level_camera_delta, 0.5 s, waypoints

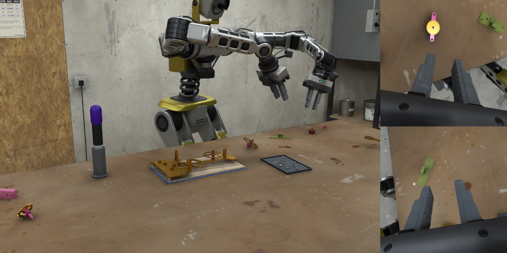R 333 261 1431, 42 86 30, 53 3 -85, 30. L 509 340 1631, -30 91 -27, -94 -34 -9, 24. Base. Camera 450, 0 25 97, 100 1 0

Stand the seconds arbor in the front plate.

R501500500 L520499509522438511500 B500500500
